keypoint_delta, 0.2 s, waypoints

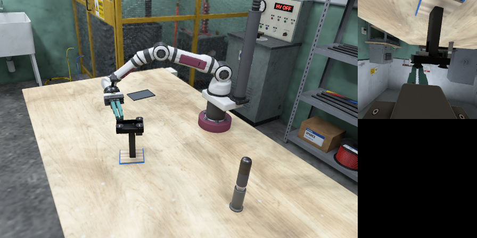R -207 547 942, 36 17 -92, 93 0 37, 6. Camera 728, 3 50 86, 100 -6 0

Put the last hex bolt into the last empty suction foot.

R500500500496500498504500502
